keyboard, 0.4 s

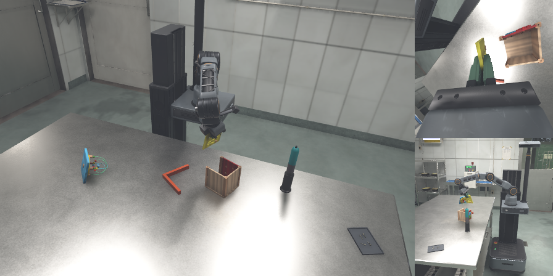R 58 631 1018, 16 84 51, 63 31 -71, 4. Base. Camera 872, 3 54 84, 100 -5 0

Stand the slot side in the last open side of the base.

> d23 f30 s22 k5 q9 j4 x4
